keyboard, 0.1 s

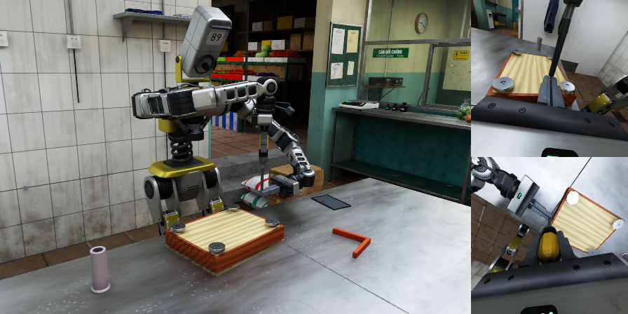R 104 288 1262, 0 100 0, -9 0 -100, 31. L 111 456 1268, -83 12 -54, -54 0 84, 2. Base. Camera 587, 0 25 97, 100 -2 0

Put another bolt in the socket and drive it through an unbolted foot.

R> f2 x31 L> x1
